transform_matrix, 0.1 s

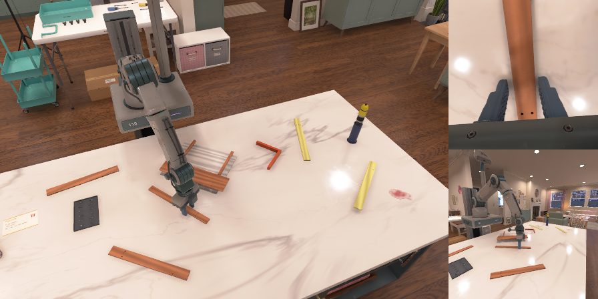R 588 55 15, -1 0 -100, -58 81 0, 37. Base. Camera 1300 -45 1047, -67 24 -70, 36 93 -1
matrix: -0.813 -0.582 -0.005 0.588 -0.582 0.813 -0.001 0.055 0.005 0.002 -1.000 0.015; gripper: 0.037
base: 0.000 0.000 0.000

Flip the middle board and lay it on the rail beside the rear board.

matrix: -0.813 -0.582 -0.003 0.588 -0.582 0.813 -0.001 0.055 0.003 0.001 -1.000 0.013
